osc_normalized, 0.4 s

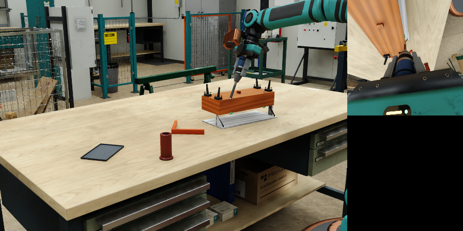R 657 46 221, 0 41 -91, -100 0 0, 37. Camera -586 1229 505, 80 -54 -26, -57 -82 -2

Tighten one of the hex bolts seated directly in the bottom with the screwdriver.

[0.001, -0.023, 0.083, 0.037, 0.005, -0.011, 0.51]
